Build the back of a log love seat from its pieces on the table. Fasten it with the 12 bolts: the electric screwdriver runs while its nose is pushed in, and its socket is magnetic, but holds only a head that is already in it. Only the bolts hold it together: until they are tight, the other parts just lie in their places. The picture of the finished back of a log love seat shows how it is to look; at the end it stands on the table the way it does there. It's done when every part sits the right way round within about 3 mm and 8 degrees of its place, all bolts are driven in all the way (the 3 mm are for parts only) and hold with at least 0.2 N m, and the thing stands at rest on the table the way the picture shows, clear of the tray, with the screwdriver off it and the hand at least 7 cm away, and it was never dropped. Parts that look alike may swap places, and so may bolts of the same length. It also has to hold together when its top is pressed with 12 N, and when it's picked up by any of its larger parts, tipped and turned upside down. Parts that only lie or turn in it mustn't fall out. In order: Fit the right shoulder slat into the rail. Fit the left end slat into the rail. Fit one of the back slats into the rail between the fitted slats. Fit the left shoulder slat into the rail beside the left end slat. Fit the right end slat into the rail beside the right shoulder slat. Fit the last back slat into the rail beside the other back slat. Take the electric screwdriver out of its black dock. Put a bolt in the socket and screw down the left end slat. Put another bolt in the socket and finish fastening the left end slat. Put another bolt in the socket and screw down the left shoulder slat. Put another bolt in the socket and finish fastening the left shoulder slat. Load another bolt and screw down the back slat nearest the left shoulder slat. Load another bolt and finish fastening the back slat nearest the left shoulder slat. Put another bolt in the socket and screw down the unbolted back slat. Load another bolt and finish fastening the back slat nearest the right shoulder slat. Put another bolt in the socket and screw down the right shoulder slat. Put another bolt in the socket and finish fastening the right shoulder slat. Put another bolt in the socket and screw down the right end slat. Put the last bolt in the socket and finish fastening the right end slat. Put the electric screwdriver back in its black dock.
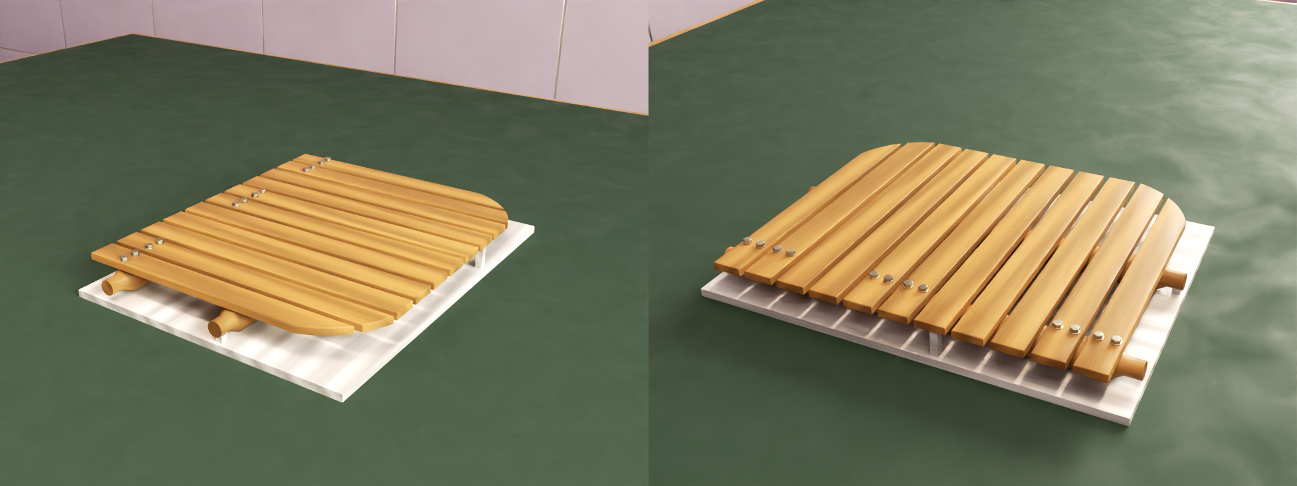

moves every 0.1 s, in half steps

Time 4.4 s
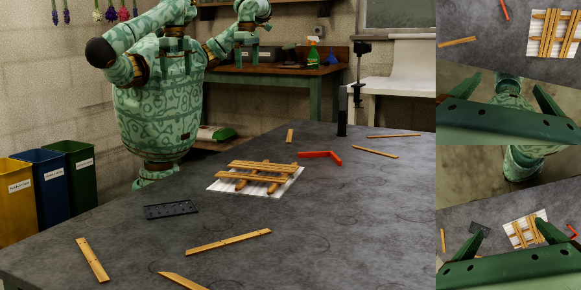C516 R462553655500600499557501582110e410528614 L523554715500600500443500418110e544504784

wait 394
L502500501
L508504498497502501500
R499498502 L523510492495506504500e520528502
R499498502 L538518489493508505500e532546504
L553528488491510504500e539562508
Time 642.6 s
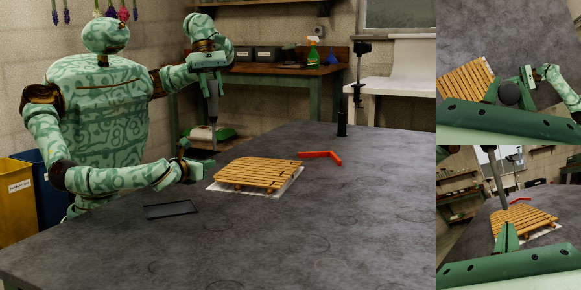C516 R489613603564511576577501436001e384610579 L492563601518591462409500458034e501543685

L486496492
hold
hold
hold
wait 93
R499496502
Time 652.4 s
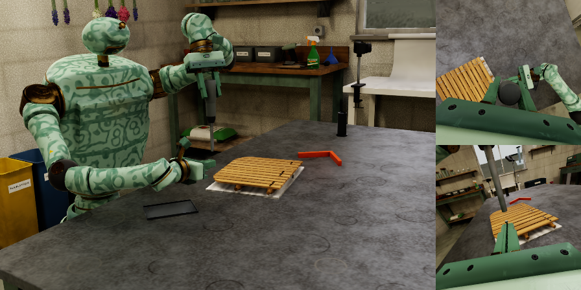C516 R489613603564511576577501436001e384610579 L491563600517591462409500459034e500543684

R500488500
R499480497
R499478497
R499482497
R500486500
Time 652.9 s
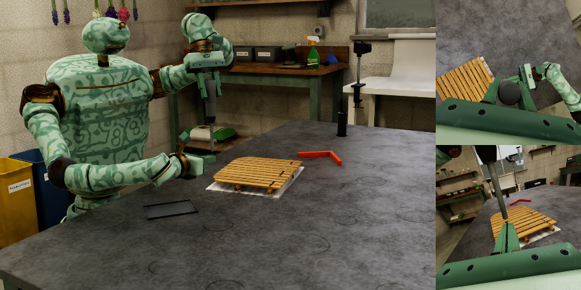C516 R489609602564512576577500436001e384609578 L491563600517591462409500459034e500543684

R500488500
R499490502
R499490502
R499490502
R497486501
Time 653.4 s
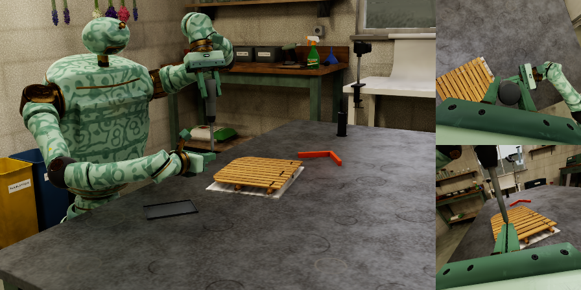C516 R489608603564512576577501436001e384608578 L491562600517591461409500459034e500543684

R497484501501498498500
R497480501
R499482502
R499482502
hold
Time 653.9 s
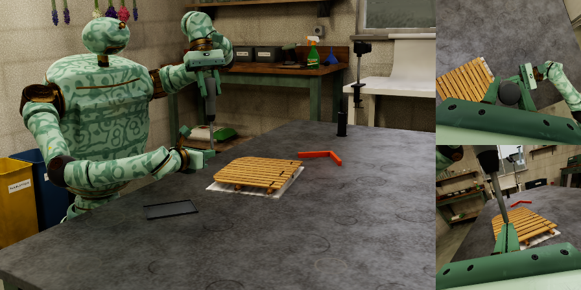C516 R489605603563512577577501436001e384607577 L490561600517591461409500459034e500542684

hold
R499498502
R501502503
R501504503
R499504502
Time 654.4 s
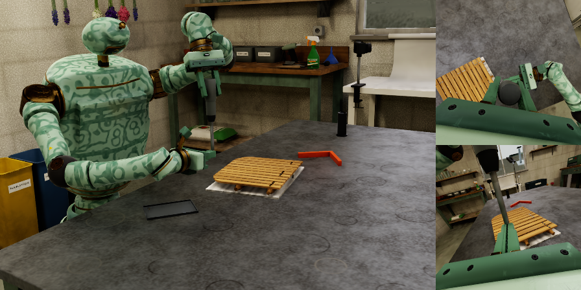C516 R490606603563512577577500436001e385607577 L491562600518591461409500459034e500542684

hold
hold
hold
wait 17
R500498500500500500514
R500498500500500500512
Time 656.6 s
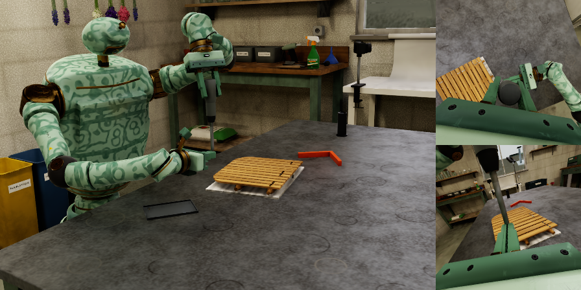C516 R490606603563512577577500436004e385607577 L491562600518591462409500459034e500543684

hold
hold
hold
R496500500
R492500493
R479504481490500497500
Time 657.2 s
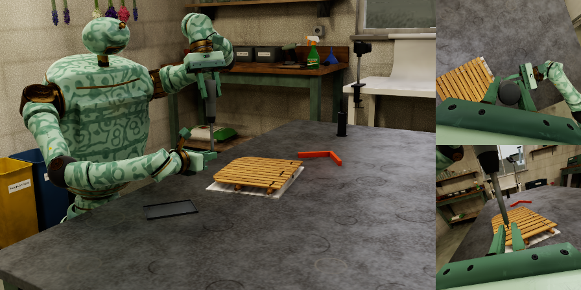C516 R489606602563512577577501436013e384607577 L491563600517591462409500459034e500543684

R464510470481498494500
R455516470462494490500 L498496503
R455524474445488487503 L500498504
R455528479433482485500 L511500513
R452532480426476485495 L526504524500498500500
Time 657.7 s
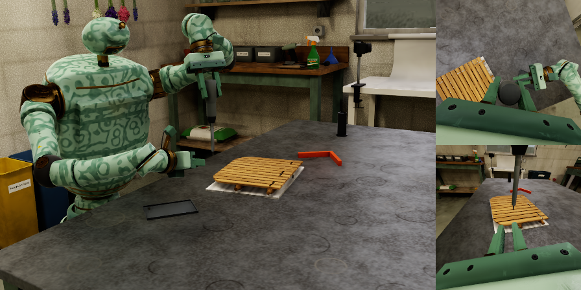C516 R479612595560534573580471448016e376604571 L491563601517591462409500459034e501543685

R452532480423470486500 L544508541500494500500
R452532480425464487500 L557510553500492500500
R450532479427458491500 L570512563500492500500
R448532478428454494500 L577514567500492500500
R449532476433450497500 L581514569502490501500
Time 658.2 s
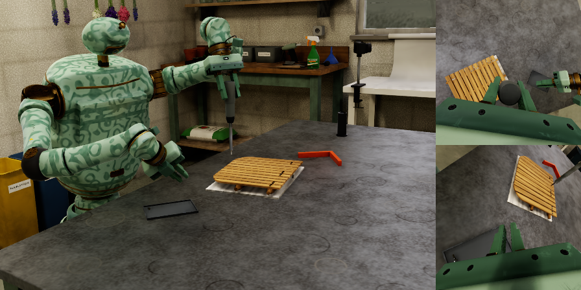C516 R466620589544572553583444506011e371597566 L507567614520590462412500453034e508548699

R448530478436446500500 L580512570502490501500
R448530478438442504500e505482496 L578512569501492498500e518528561
R449528476442440509500 L578512569501492498500
R449528476446438513500 L579512568500490500500
R448526475449436517500 L581512569500490500500
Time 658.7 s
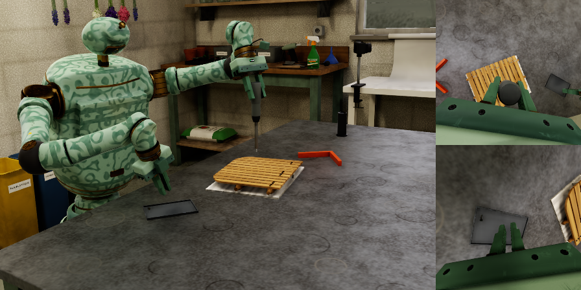C516 R453628583520595524563469571011e371592564 L528571631523591465416500446034e513554715

R452522480456440521500 L581512569500490500500
R459518484465448521500 L582512567500490500500
R472512489477462517500 L583518565500492500500
R482508492487476511500 L581524564500492500500
R490504497493488505500 L574536560501492498500
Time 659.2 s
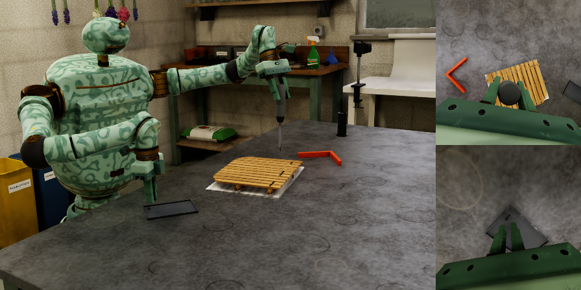C516 R444633578501600501530499595011e373588564 L550576648525591466420500440034e513560726

L561544551499492497500
L541538537
L522526522500496500500
R497498501 L508510509
L501502503
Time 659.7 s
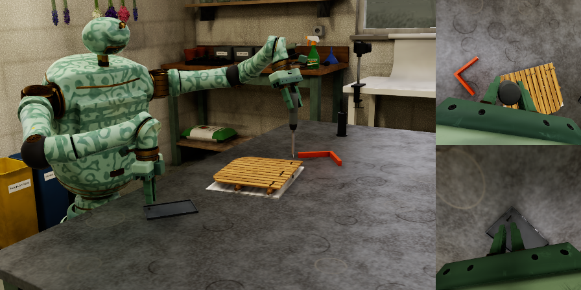C516 R444633578500600499529500596011e373588564 L561585657527591467423500436034e513564732

hold
hold
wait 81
R499504502500502500500 L497500501
R499510502500504500500 L497504501
R499518502500504500500 L499508502
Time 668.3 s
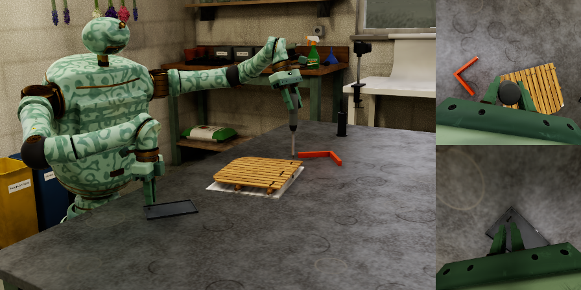C516 R444634578500600499530501595011e373589564 L560585656527591467423500436034e513565732

R497522501500504500500 L499510502
R497520501500504500500 L497510501
R498514499 L497506501
R500510500 L499504502
R497508501 L499502502
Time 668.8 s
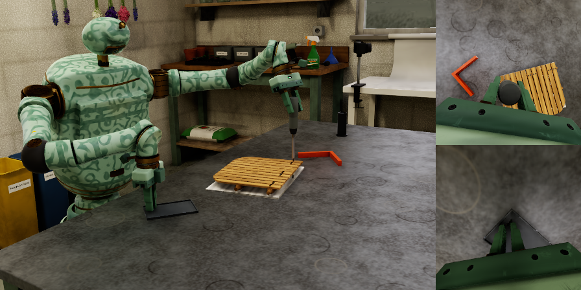C516 R444639578500600499532501595011e373592565 L561588656527591467423500436034e513566733

R497506501 L499502502
L499506502
L499508502
L500510500
L500512500
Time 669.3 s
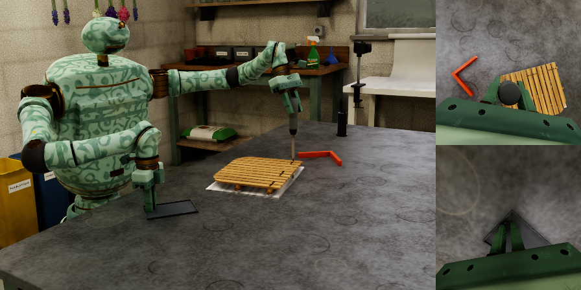C516 R444639578500600500532500595011e373592565 L560589657528590467423500436034e513567733

hold
hold
L500500500
hold
hold
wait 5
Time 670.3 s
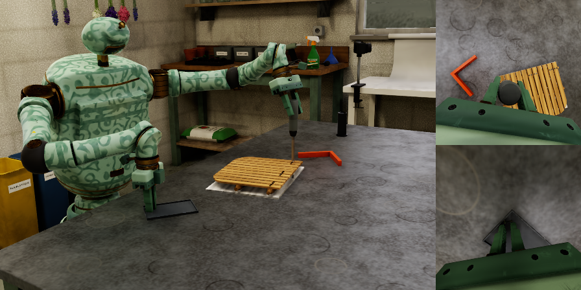C516 R444639578500600500532500595011e373592565 L560590657527591468423500436034e513567733

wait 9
R500502500500500500496 L500502500
L499504502
L499508502
L499510502
L499512502
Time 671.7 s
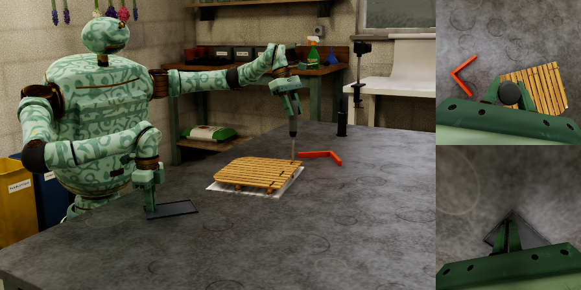C516 R444639578500600499532501595005e373592565 L560591657527590467423500436034e513567734

hold
L500510500
hold
L500510500
L500510500
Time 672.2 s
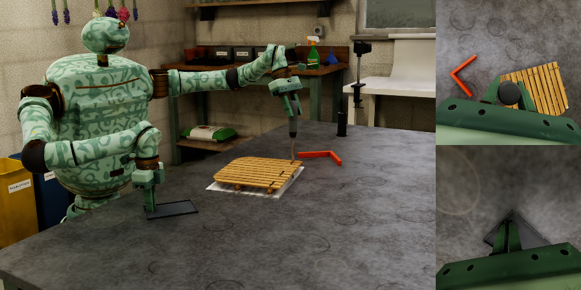C516 R444639578500600499532500595005e373592565 L560591657528590467423500436034e513568734

hold
L500512500
hold
hold
L503512499
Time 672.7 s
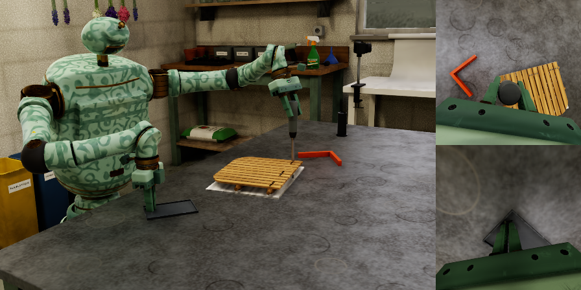C516 R444639578500600499532500595005e373592565 L560591657528590467423500436034e513568734

hold
hold
L500512500
hold
L501514498
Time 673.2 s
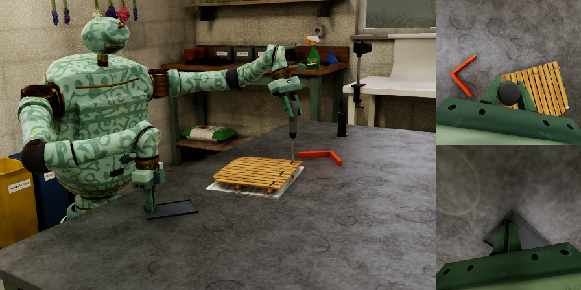C516 R444639578500600499532501595005e373592565 L560592657528590467423500436034e513568734

hold
hold
L500514500
hold
hold
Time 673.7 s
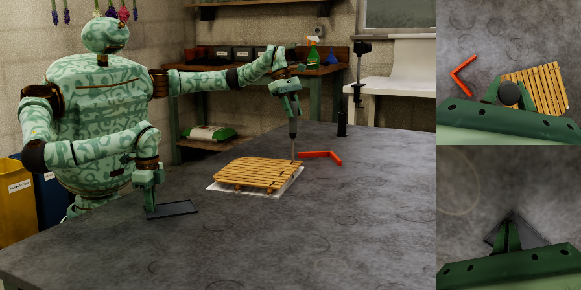C516 R443639578500600499532501595005e373592565 L560592657528590467423500436034e513568734

hold
hold
hold
hold
hold
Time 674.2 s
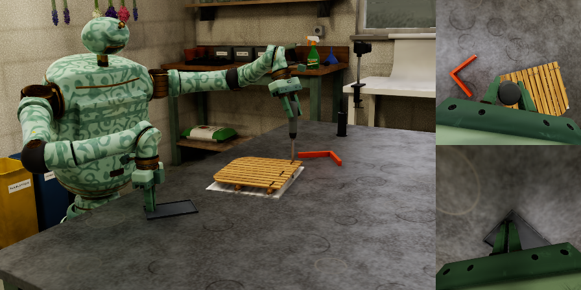C516 R443639578500600499532501595005e373592565 L560592657528590467423500436034e513568734

hold
hold
hold
hold
hold
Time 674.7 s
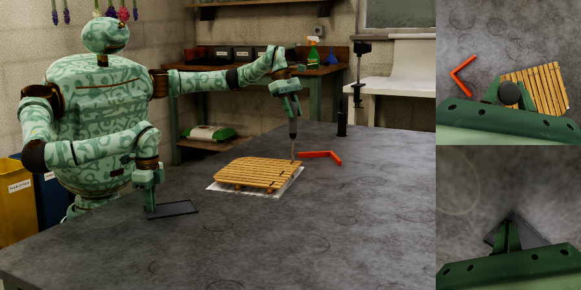C516 R443639578500600499532501595005e373592565 L560592657528590467423500436034e513568734

hold
hold
hold
hold
hold
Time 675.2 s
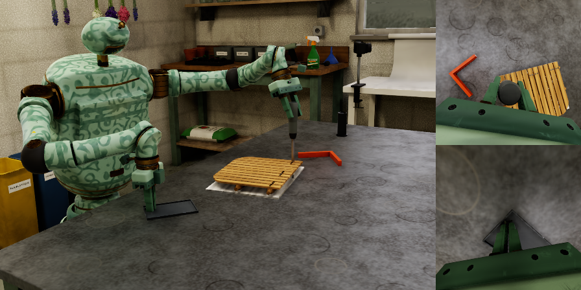C516 R443639578500600499532501595005e373592565 L560592657528590467423500436034e513568734

hold
hold
hold
hold
hold
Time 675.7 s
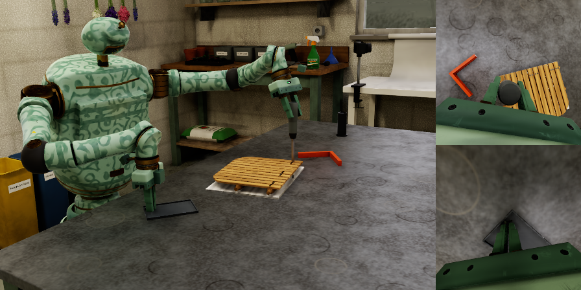C516 R443639578500600499532501595005e373592565 L560592657528590467423500436034e513568734

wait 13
L500508500
L500502500502498501500
L502492501502494501500
L500482500
L500476500
L498474499
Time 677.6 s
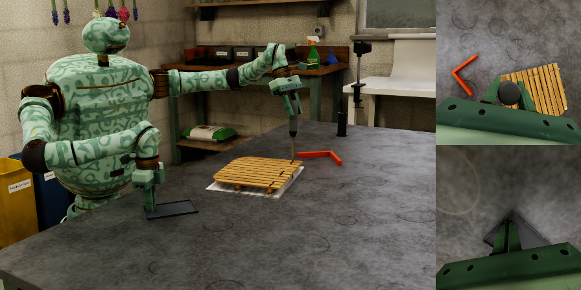C516 R444639578500600499532501595005e373592565 L560590657528591469425500434034e513567733

hold
hold
L499498502
hold
R499498502e502506501
R499490502
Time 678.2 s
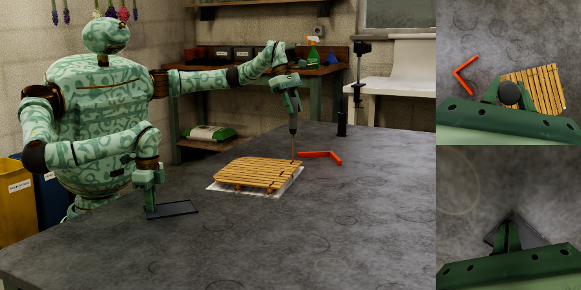C516 R444639578500600500532500595005e373592565 L560588657528591469425500434034e513566733

R504486500
R510486499
R512496500
R509506500
R504510500500500500504
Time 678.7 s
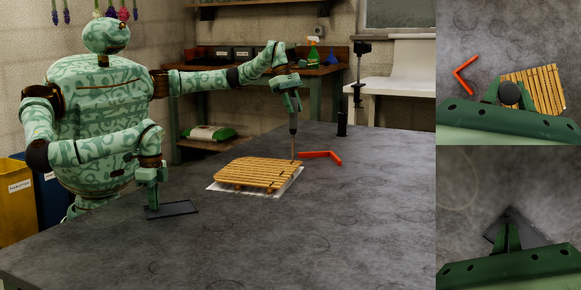C516 R446638578500600500532500595005e375592565 L560588657528591469425500434034e513566733

R500508500
R499504502500500500505
R499500502
hold
hold
R497488501
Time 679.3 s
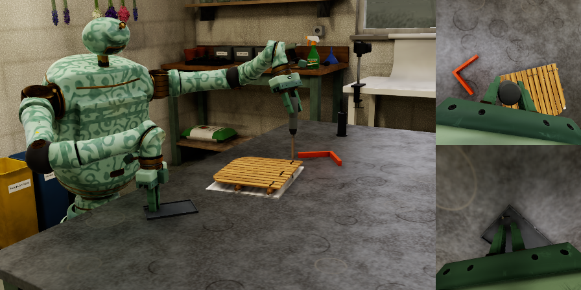C516 R446639578500600500532500595013e375592566 L560588657528591469425500434034e513566733

R497474501
R497466501500492500503
R497472501500478500500
R496484502500458500496
R497492505500436500500e502514505
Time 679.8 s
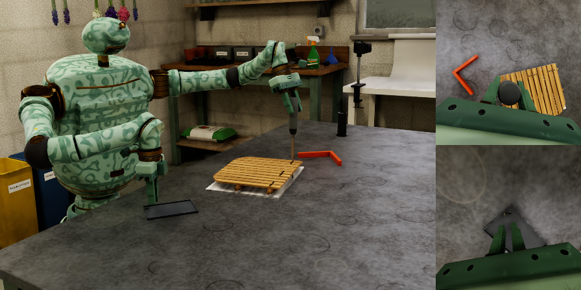C516 R446633578500600500517500599010e375589565 L560588657528591469425500434034e513566733

R496496507500418500500
R496498507500406500500
R495500504500400500500e501528510
R494502506500398500500
R494502506500398500503
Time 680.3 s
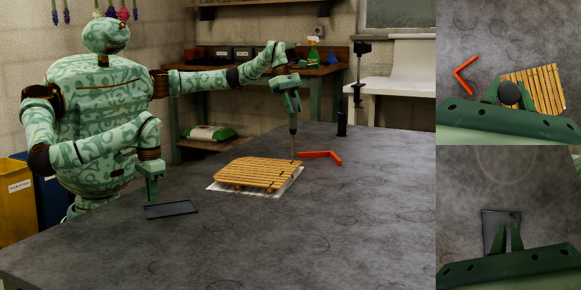C516 R445633580500600500439500579010e375595567 L560588657528591469425500434034e513566733

R494498506500398500500e501528514
R494498506500398500496e500518509
R494500506500400500500
R494500506498406499500e497500498
R494498506498414499500
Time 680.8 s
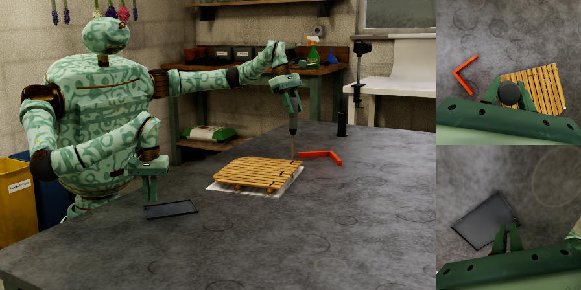C516 R444633581500600500400500501009e375599569 L560588657528591469425500434034e513566733

R495498504500430500500e496494495
R498498503500454500500
R497498501500476500500
R499498502500490500500
hold
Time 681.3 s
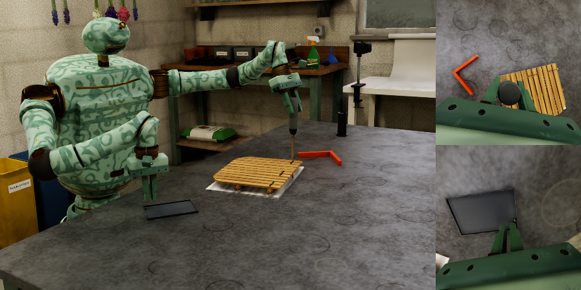C516 R443633582500600500407500464009e375599568 L560588657528591469425500434034e513566733

hold
hold
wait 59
R497498501500494500500
R496498500500482500503
R495500497500466500500
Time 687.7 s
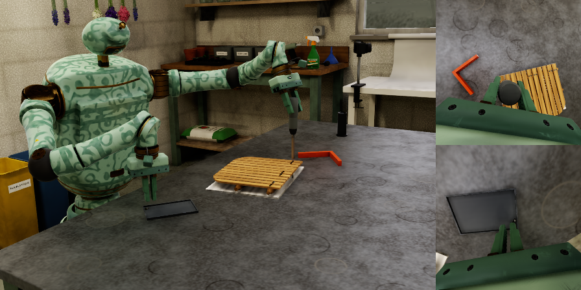C516 R443633582500600500409500459012e375599568 L560588657528591469425500434034e513566733

R493500496500448500500e493498496
R493500496500446500500
R496498495500458500500
R497498498500476500500
hold
